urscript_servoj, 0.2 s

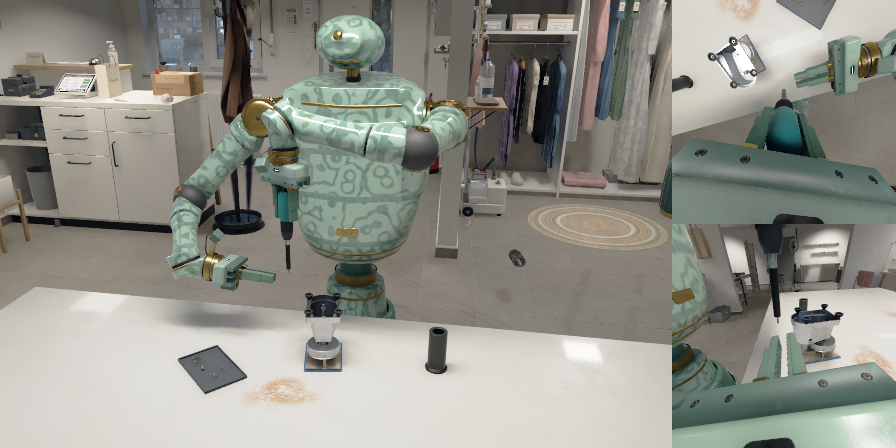R joints 13 45 -29 96 152 -76 93, 373 -146 143, -1 99 -10, 98 2 18, 10. L joints 96 -6 -81 92 132 -124 110, 364 -103 300, 0 1 -100, -50 -87 -1, 34. Torso joints 341. Base. Camera 1554 244 735, -92 -18 -35, -19 98 0
servoj([0.2238, 0.7896, -0.5051, 1.6830, 2.6565, -1.3340, 1.6275]) # right
rq_move(233) # right
servoj([1.6766, -0.0988, -1.4099, 1.5986, 2.3117, -2.1592, 1.9232]) # left
rq_move(175) # left
set_torso([0.341])
set_base([0.000, 0.000, 0.0000])

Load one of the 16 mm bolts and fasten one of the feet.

servoj([0.2766, 0.7923, -0.4959, 1.6951, 2.5058, -1.3373, 1.5203]) # right
rq_move(232) # right
servoj([1.6729, -0.0398, -1.4006, 1.6023, 2.3162, -2.1715, 1.8749]) # left
rq_move(198) # left
set_base([0.000, 0.000, -0.0001])
